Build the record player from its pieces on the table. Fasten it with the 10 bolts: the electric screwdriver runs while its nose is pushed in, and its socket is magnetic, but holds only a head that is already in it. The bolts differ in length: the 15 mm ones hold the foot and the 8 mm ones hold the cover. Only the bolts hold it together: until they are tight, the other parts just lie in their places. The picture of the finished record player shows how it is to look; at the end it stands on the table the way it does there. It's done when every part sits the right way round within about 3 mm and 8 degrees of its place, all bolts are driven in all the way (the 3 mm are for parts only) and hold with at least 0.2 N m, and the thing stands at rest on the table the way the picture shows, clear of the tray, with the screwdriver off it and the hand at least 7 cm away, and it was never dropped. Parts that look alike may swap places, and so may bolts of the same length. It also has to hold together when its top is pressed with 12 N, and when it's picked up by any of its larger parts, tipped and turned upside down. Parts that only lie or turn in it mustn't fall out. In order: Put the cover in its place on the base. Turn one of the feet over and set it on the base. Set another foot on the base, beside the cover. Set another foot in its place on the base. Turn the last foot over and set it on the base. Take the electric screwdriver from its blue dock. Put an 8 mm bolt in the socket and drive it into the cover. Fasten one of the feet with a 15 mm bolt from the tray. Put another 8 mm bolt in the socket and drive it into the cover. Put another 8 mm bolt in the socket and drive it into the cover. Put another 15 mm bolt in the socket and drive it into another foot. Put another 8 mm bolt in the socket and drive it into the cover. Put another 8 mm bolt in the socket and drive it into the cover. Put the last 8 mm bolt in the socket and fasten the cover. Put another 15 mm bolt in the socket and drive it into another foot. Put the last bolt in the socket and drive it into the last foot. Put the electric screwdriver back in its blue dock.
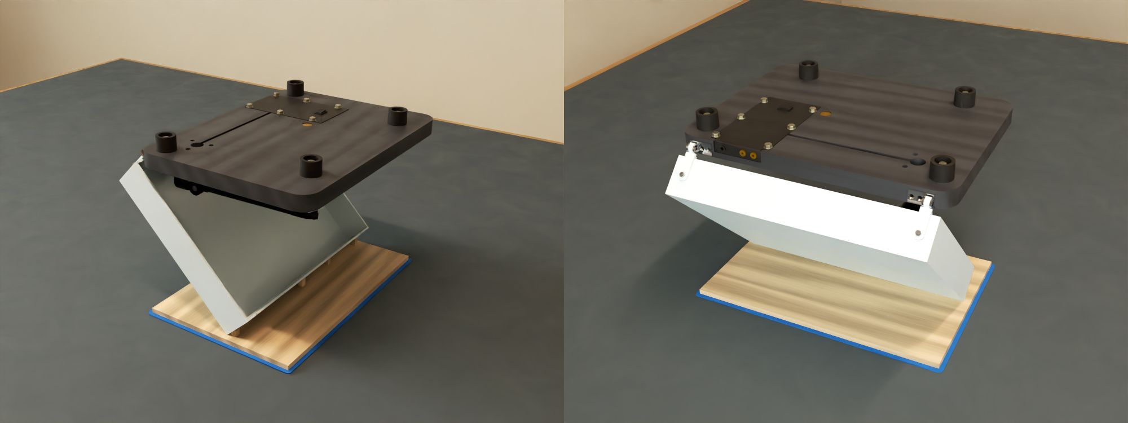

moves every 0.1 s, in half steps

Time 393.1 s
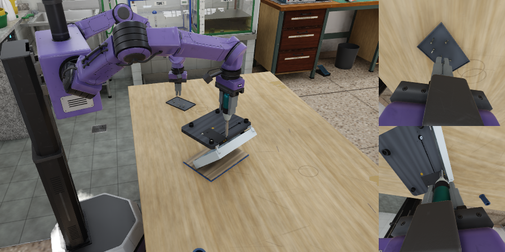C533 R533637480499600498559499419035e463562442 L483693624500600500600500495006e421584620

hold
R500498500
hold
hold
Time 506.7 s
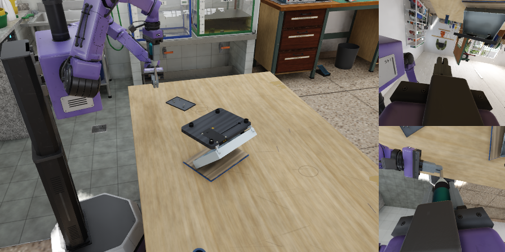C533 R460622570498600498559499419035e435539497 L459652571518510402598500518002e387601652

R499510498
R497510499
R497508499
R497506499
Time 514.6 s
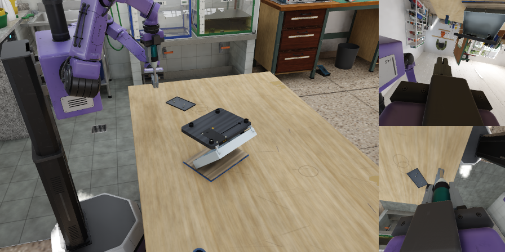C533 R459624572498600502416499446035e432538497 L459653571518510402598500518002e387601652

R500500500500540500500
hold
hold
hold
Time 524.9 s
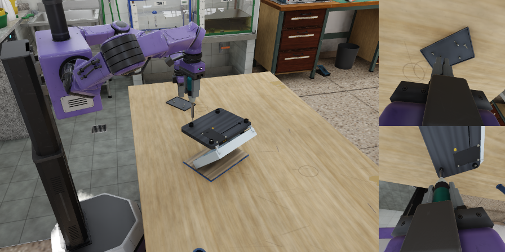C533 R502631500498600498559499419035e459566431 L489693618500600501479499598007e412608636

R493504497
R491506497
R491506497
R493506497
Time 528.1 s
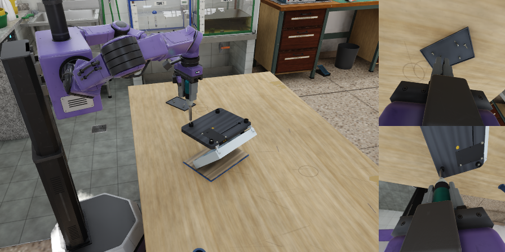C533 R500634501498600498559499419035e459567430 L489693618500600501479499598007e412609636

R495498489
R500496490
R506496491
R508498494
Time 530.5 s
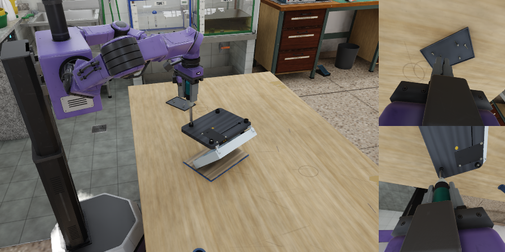C533 R500635500498600498559499419035e459568430 L489693618500600501479499598007e412609636

hold
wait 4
R497500499
R497502499
R498504501
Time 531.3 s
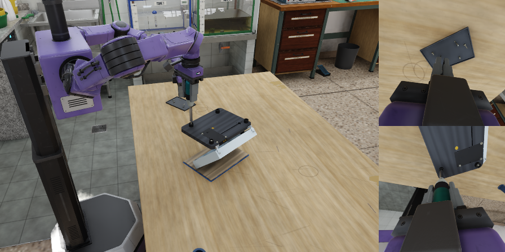C533 R500635500499600498559499419035e459567430 L489693618500600501479499598007e412609636

R500506500
R500498500
hold
hold
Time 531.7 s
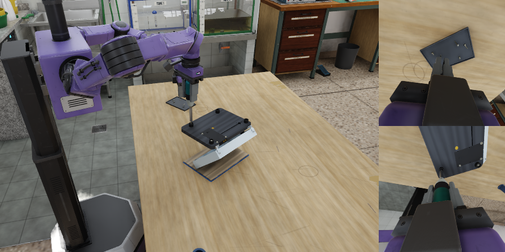C533 R500635500498600498559499419035e459567430 L489693618500600501479499598007e412609636

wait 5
R500496500
R500494500
R501494502
R502494506
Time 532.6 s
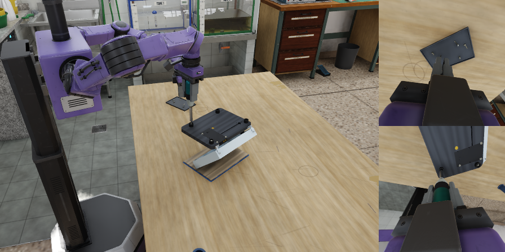C533 R500635500498600498559499419035e459567431 L489693618500600501479499598007e412609636

R498496508
R493498507
R489498502
R489498495
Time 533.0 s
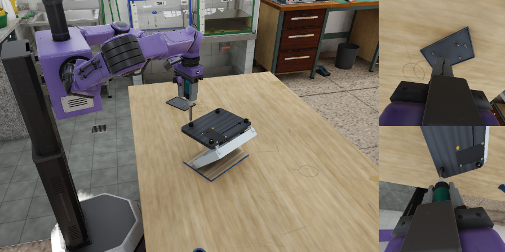C533 R500635501498600498559499419035e459567431 L489693618500600501479499598007e412609636

R493498490
R497498488
R501498487
R505496489
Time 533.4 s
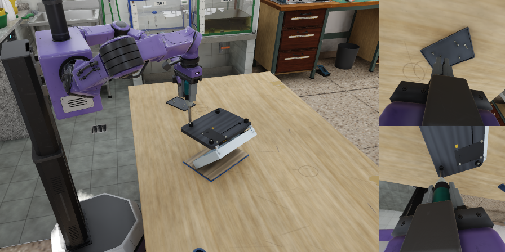C533 R499635499498600498559499419035e458567430 L489693618500600501479499598007e412609636

R510496493
R513496498
R512498504
R510498508
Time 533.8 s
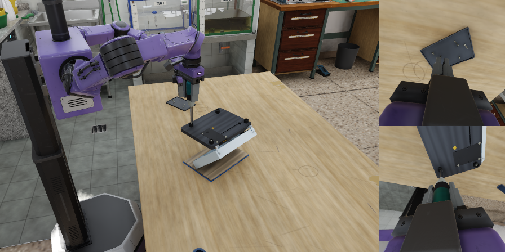C533 R501634499498600498559499419035e458567430 L489693618500600501479499598007e412609636

R505498511
R501496512
R495496511
R492496510
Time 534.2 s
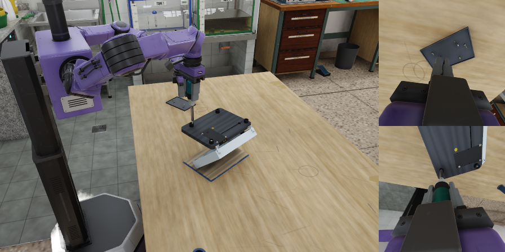C533 R502634501498600498559499419035e459566431 L489693618500600501479499598007e412609636

R490498507
R488498503
R487498499
R488498493
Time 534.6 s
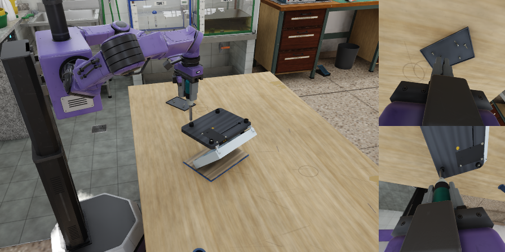C533 R500634501498600498559499419035e458566431 L489693618500600501479499598007e412609636

R492496491
R495496489
R500498490
R506498491
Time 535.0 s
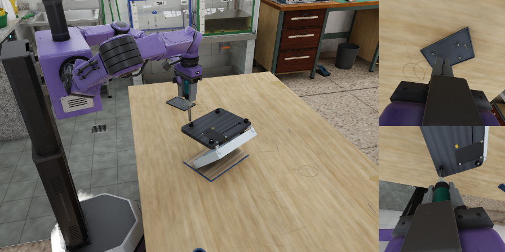C533 R499634500498600498559499419035e458567430 L489693618500600501479499598007e412609636

R508498494
R511498498
R508498502
R508498504
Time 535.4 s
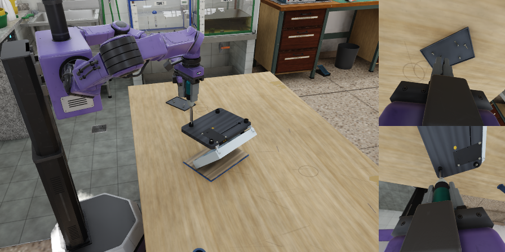C533 R501634499498600498559499419035e458567430 L489693618500600501479499598007e412609636

R505496507e508504504
R501496509
R497496509
R493498507
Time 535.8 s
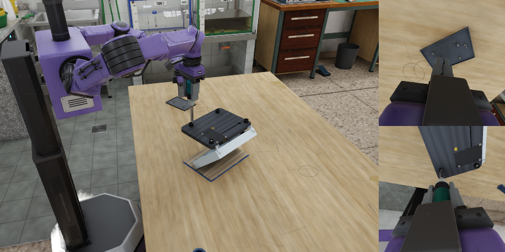C533 R501634500498600498559499419035e459567431 L489693618500600501479499598007e412608636

R492498503
R492498498
R495496496
R498498494
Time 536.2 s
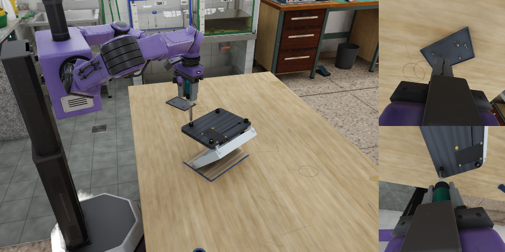C533 R500634500498600498559499419035e459567430 L489693618500600501479499598007e412608636

R499500496
hold
R500502500
R498502501
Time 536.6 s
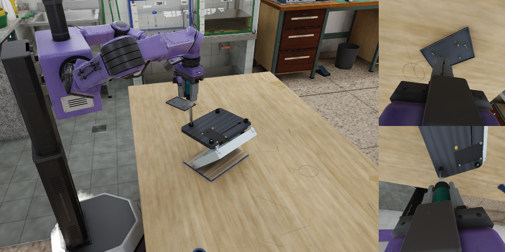C533 R500635500498600498559499419035e458567430 L489693618500600501479499598007e412608636

R500502500
R500502500
R500502500
R500504500
hold
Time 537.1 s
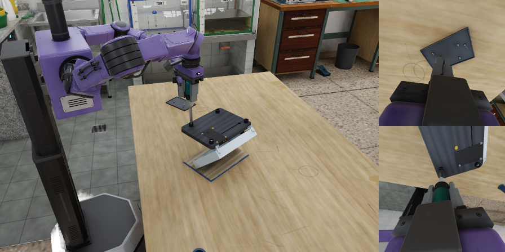C533 R500635500498600498559499419035e459567430 L489692618500600501479499598007e412608636

R500498500
hold
hold
hold
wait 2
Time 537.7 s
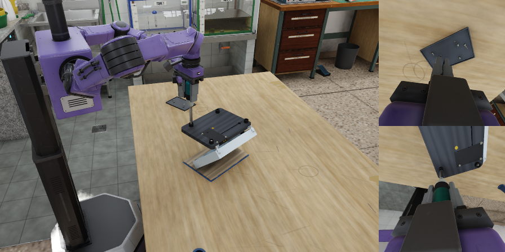C533 R500635500498600498559499419035e459567430 L489693618500600501479499598007e412608636

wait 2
R500496500
R498494501
R498494504
R496494505
R493496505
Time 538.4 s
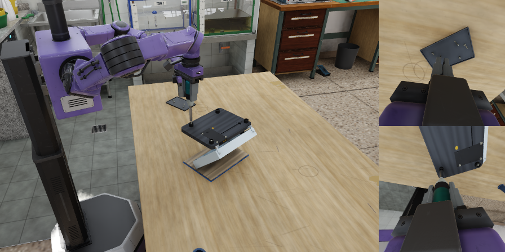C533 R500634500498600498559499419035e458567430 L489693618500600501479499598007e412608636

R491496501
R492496496
R496496491
R502496489
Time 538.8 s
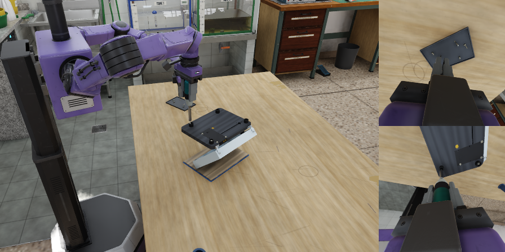C533 R499634500498600498559499419035e458567430 L489693618500600501479499598007e412608636

R507496488
R510496493
R512498499
R511498505
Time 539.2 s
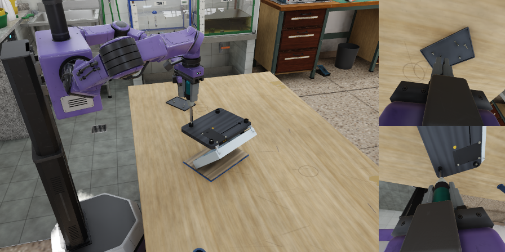C533 R501634499498600498559499419035e458567429 L489693618500600501479499598007e412608636

R508498509
R503498512
R499498513
R495498511
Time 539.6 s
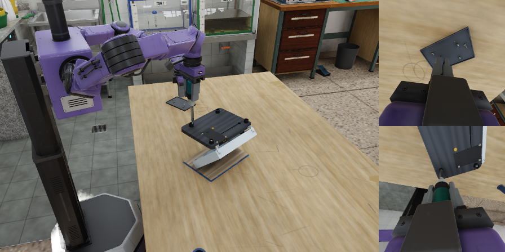C533 R502634500498600498559499419035e459567431 L489693618500600501479499598007e412608636

R491498508
R489498505
R488496503
R489496498
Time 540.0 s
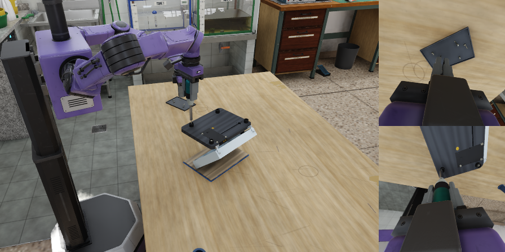C533 R500634501498600498559499419035e459566432 L489693618500600501479499598007e412608636

R491498494
R495498489
R498498487
R502498489
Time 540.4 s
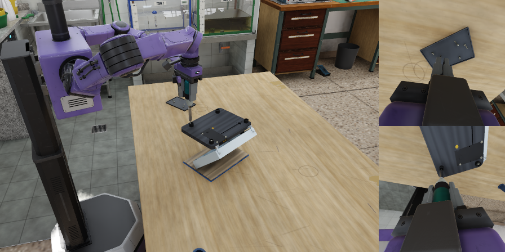C533 R499634500498600498559499419035e458567430 L489693618500600501479499598007e412608636

R506498491
R509498496
R512498499
R509498503
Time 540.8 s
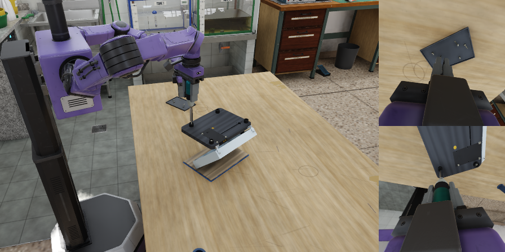C533 R501634499498600498559499419035e458567430 L489693618500600501479499598007e412608636

R507498507
R504498509
R500498510
R497498509
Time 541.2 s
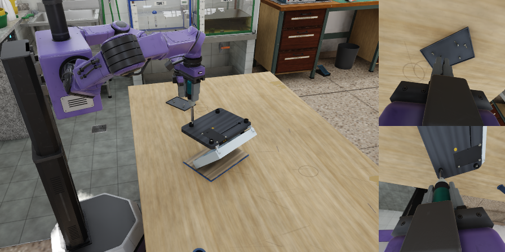C533 R502634500498600498559499419035e459566431 L489693618500600501479499598007e412608636

R493498507
R491498504
R489498502e501506494
R492498498
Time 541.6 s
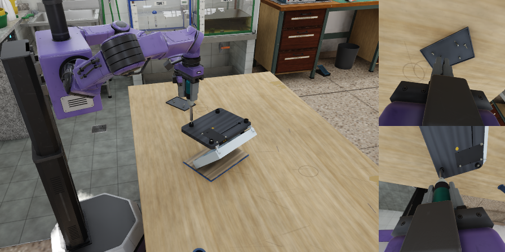C533 R500634501498600498559499419035e459566431 L489693618500600501479499598007e412608636

R494496495
R499498491
R503498493
R503500498
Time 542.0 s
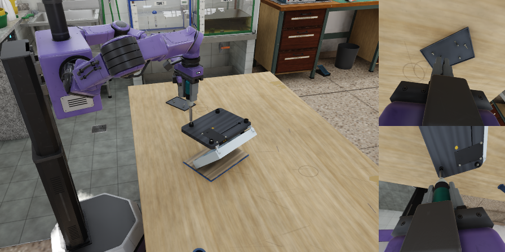C533 R500634500498600498559499419035e458567430 L489693618500600501479499598007e412608636

R503502501
hold
R500502500
hold
R497502499
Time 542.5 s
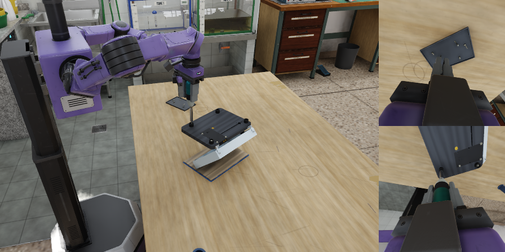C533 R501635500498600498559499419035e459567430 L489693618500600501479499598007e412608636

hold
R497502499
R498502501
R498502501
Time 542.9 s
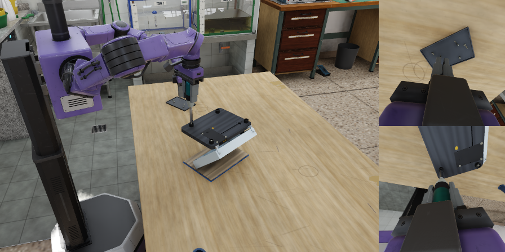C533 R501636500498600498559499419035e459567430 L489693618500600501479499598007e412608636

R500502500
R500502500
R500502500
R498502501
